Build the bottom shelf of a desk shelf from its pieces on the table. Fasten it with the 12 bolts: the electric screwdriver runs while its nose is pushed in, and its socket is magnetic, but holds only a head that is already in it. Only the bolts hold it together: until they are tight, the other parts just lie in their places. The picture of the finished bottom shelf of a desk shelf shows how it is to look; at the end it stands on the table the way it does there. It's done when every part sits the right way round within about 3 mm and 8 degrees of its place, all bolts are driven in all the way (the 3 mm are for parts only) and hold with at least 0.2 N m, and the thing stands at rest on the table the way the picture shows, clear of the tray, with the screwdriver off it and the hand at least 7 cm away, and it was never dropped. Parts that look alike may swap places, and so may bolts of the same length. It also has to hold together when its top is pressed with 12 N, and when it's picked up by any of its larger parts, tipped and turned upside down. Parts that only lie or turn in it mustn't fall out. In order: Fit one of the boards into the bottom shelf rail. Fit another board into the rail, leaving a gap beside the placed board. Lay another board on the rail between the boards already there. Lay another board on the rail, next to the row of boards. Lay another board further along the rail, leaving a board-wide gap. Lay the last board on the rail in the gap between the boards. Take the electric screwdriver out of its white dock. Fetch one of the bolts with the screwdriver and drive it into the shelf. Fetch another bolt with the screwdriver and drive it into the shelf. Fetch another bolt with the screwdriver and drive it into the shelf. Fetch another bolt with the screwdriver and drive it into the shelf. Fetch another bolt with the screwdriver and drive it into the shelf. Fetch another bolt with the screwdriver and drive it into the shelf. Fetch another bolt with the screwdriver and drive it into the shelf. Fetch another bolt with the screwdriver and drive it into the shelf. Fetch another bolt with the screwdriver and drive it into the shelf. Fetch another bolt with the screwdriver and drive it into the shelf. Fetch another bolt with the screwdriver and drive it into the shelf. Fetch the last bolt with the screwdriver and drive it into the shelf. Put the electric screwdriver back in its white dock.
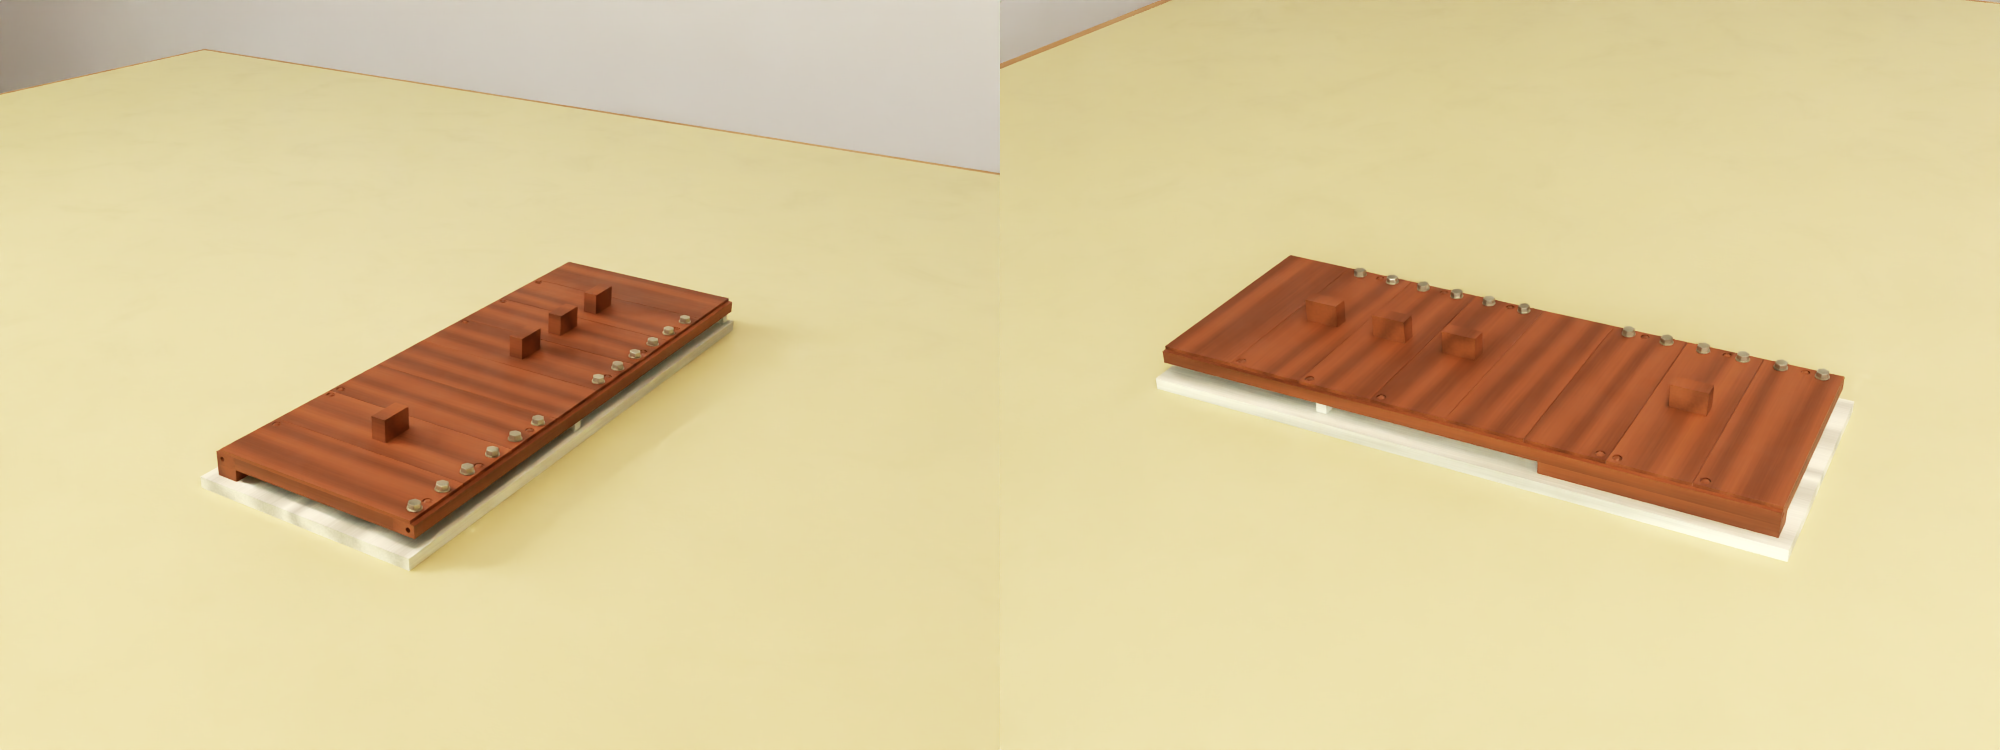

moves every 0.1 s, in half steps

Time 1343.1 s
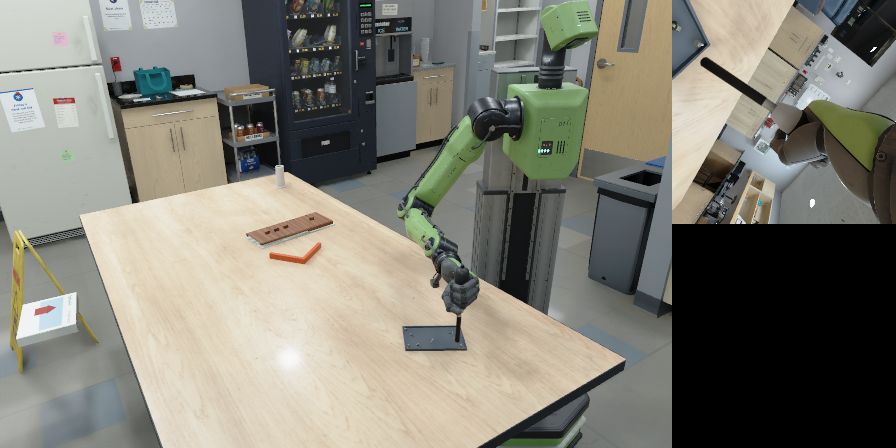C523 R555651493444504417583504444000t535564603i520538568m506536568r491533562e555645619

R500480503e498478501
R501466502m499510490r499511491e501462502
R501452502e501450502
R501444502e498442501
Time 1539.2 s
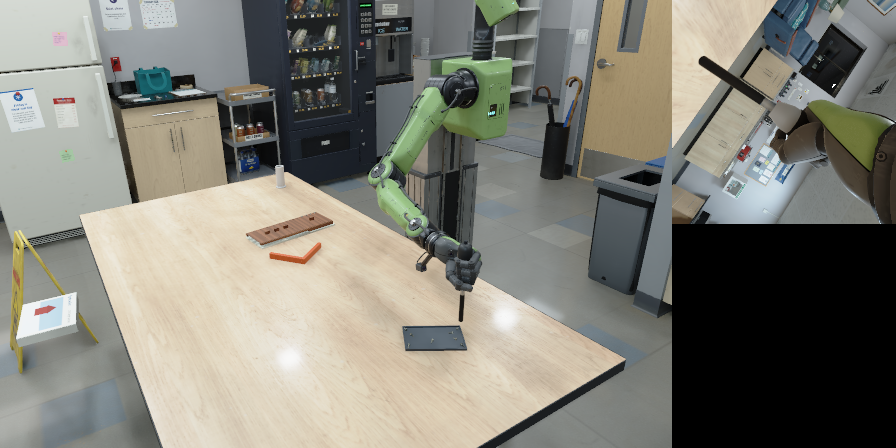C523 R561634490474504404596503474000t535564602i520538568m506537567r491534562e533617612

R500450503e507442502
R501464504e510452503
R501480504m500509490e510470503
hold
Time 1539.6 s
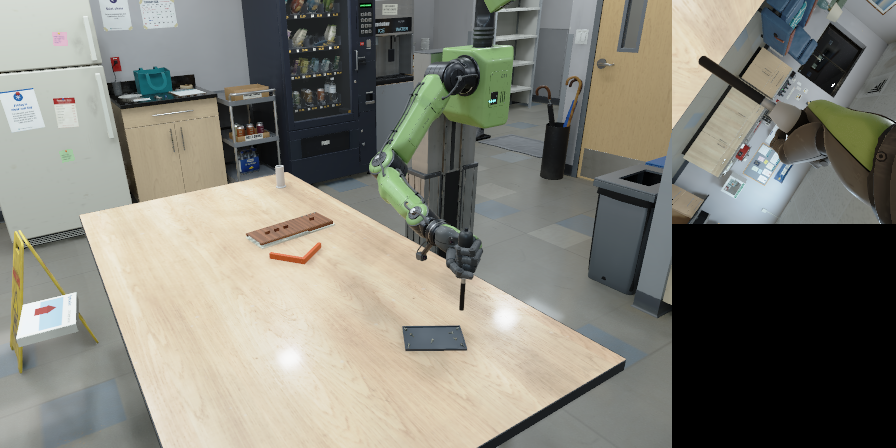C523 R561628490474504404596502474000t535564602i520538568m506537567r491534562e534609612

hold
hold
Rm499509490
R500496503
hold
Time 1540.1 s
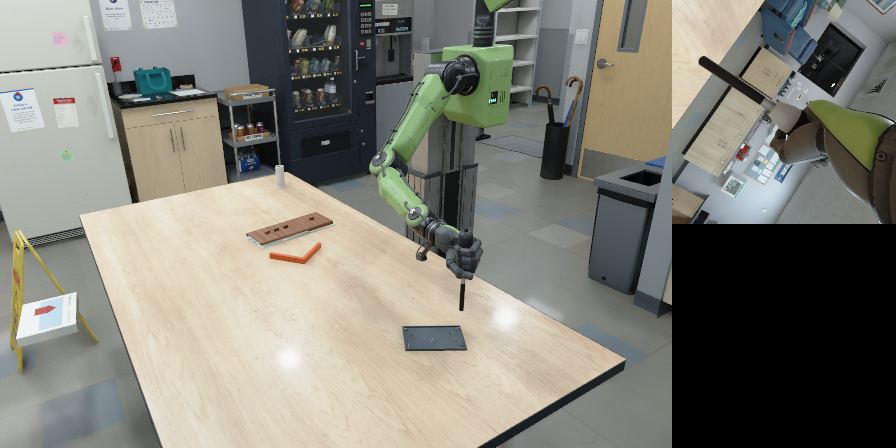C523 R561628490474504404596502474000t535564602i520538568m505537567r491534562e534608612

hold
R501494502
R501484502e498486501
R500468503e498468501
R501452504e498452501
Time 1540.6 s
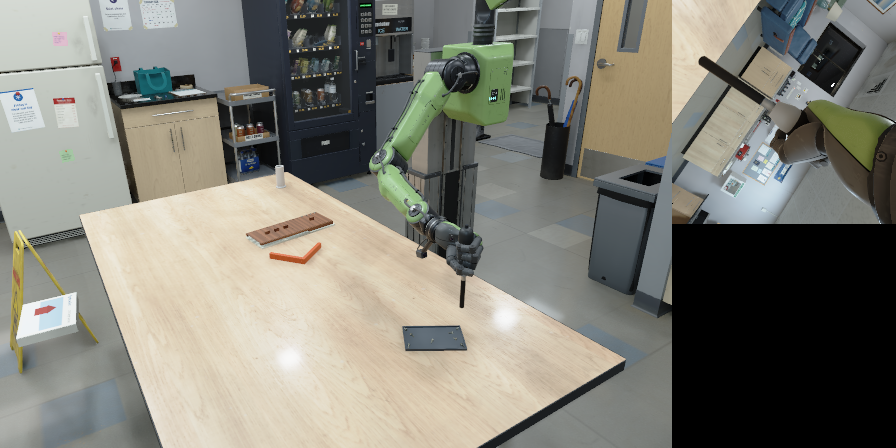C523 R561625490474504404596502474000t535564602i520538568m505537567r491534562e534605612

R501442504e498442501
R501438504e498438501
R500438503e501434502
R500442503e504436502
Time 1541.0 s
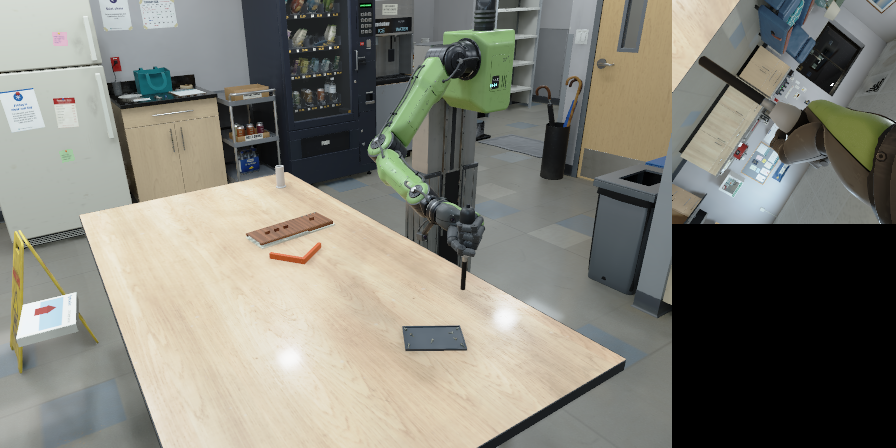C523 R561613490474504404596503474000t535564602i520538568m505537567r491534562e533594612

R500452503m500509490e507444502
R501468504e510458503
hold
hold
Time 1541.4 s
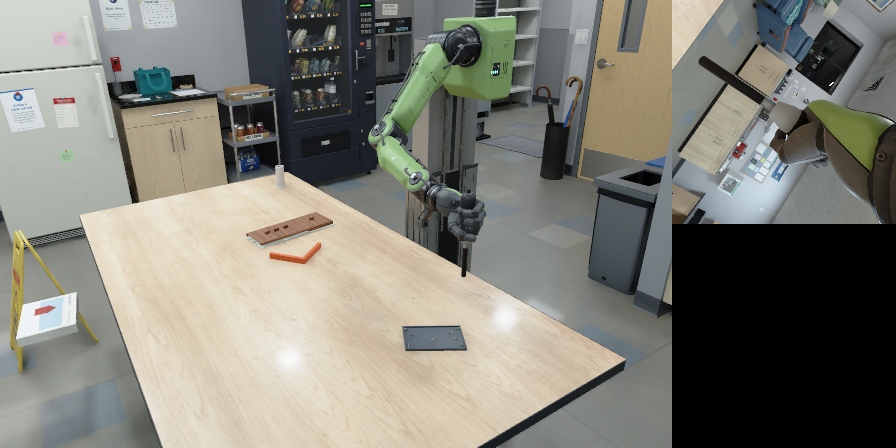C523 R561606490474504404596502474000t535564602i520538568m505537567r491534562e534586612

hold
hold
hold
hold
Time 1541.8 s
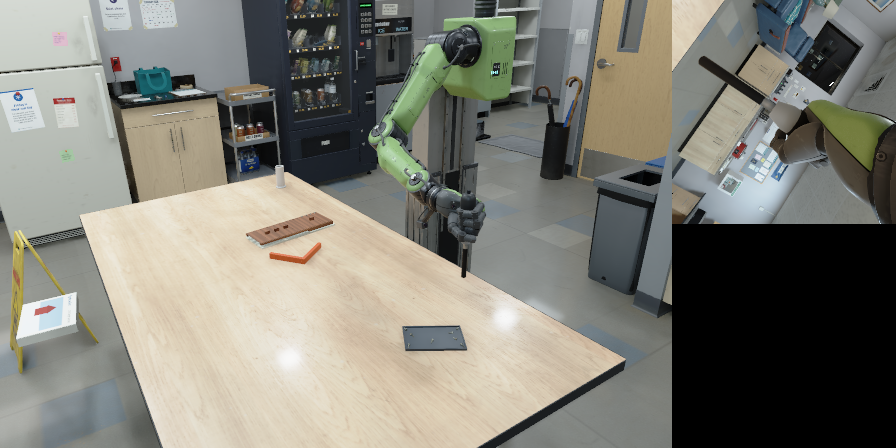C523 R561606490474504404596502474000t535564602i520538568m505537567r491534562e534587612

hold
R500496503
B502500500
B509500500
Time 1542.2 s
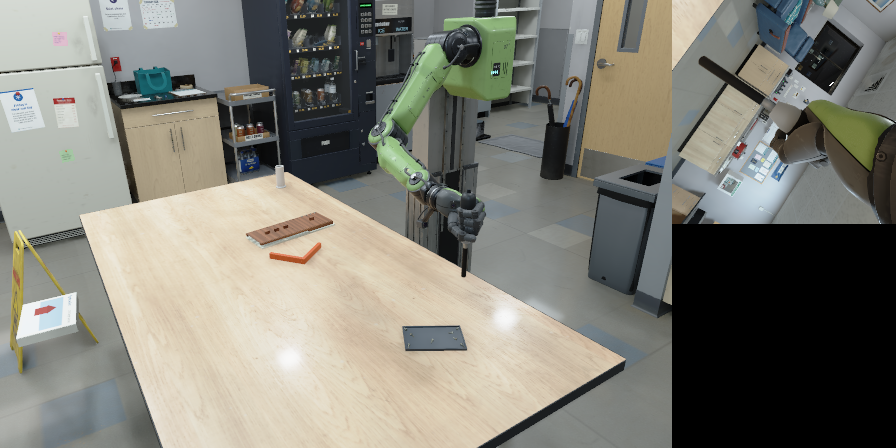C523 R561606490474504404596502474000t535564602i520538568m505537567r491534562e534587612

Rm501509490 B518500500
B527500500
Rr498510492 B535500500
B543500500
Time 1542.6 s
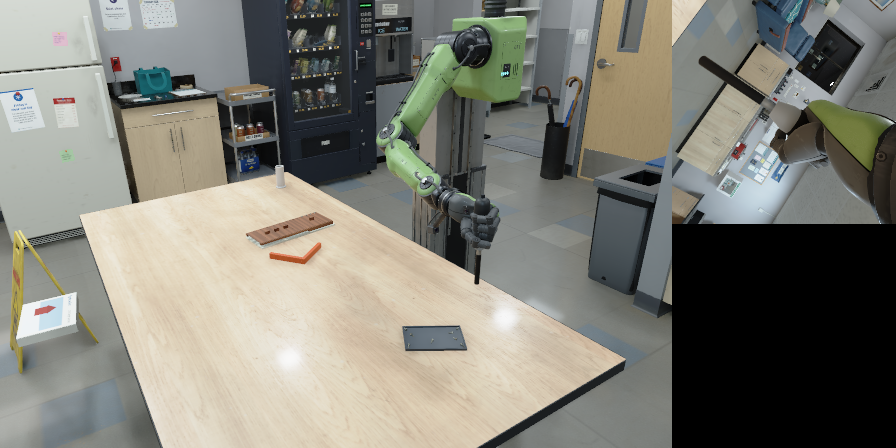C523 R567606479474504404597502474000t535564602i520538568m506537567r490534562e539586603

B551500500
B557500500
Rm500509491 B562500500
Rr499510492 B566500500
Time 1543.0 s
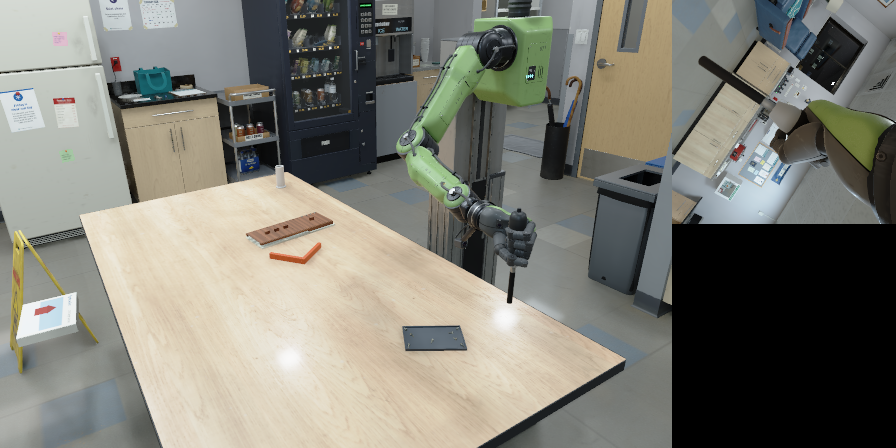C523 R579606458474504404596502474000t535564602i520538568m506537567r490533562e550586583

B570500500
Rm499509490 B572500500
B573500500
Ri500507491r500510492 B572500500
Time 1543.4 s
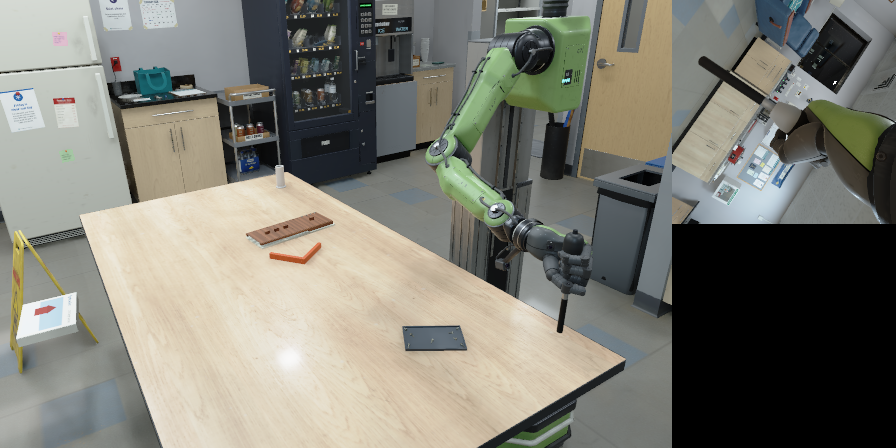C523 R595606432474504404596503474000t535564602i520538568m505537567r490534562e565586557

B571500500
B568500500
B565500500
B560500500
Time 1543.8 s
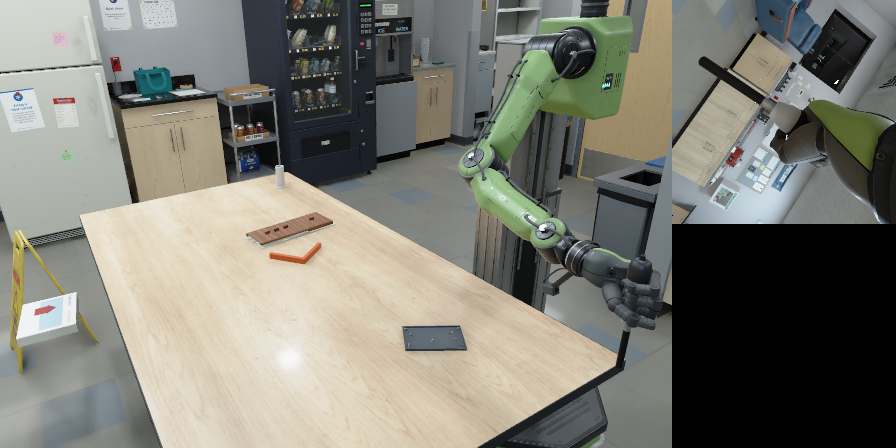C523 R609606407474504404596503474000t535564602i520538568m505537567r491534562e580586532

B555500500
B548500500
Ri501506490m500509490 B540500500
B531500500
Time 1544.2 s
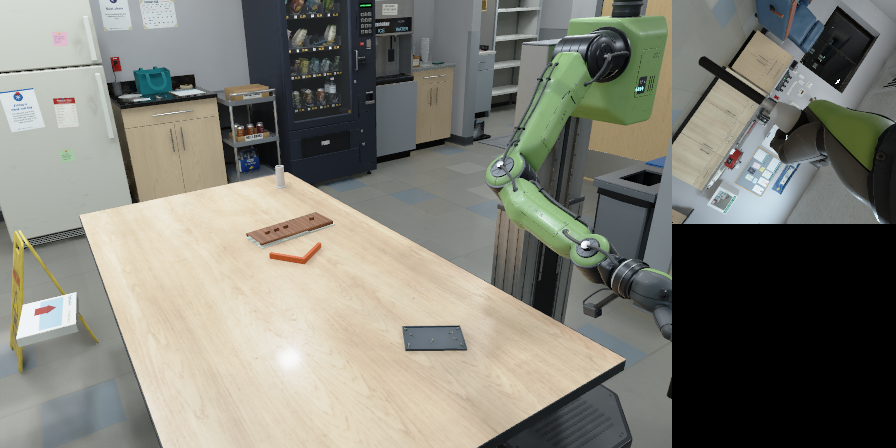C523 R619606390474504404596503474000t535564602i520538568m505537567r491534562e590586514

B523500500
B515500500
R499496506 B506500499
R491496505 B500500490
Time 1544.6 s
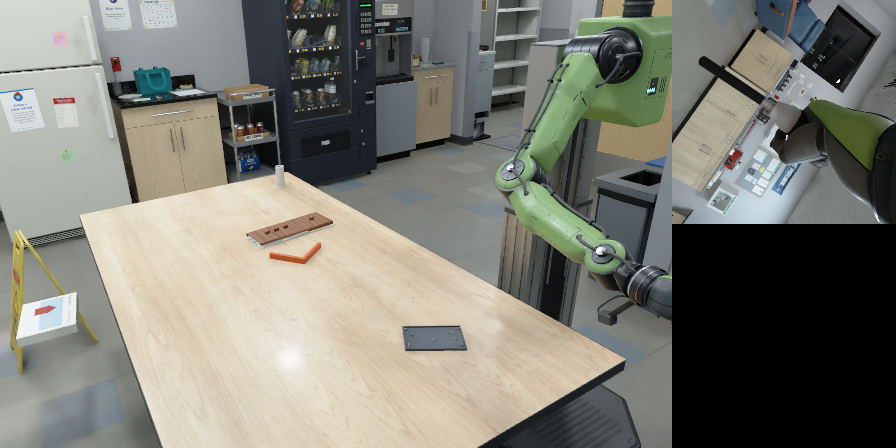C523 R621606386473504404596503474000t535564602i520538568m505537567r491534562e594587508

R464496505504502499500r499510492 B499500473
R428500505508504501500 B500500454
R404504504510506503500 B500500441
R408506506508506501500i501506490m501509490 B500500434
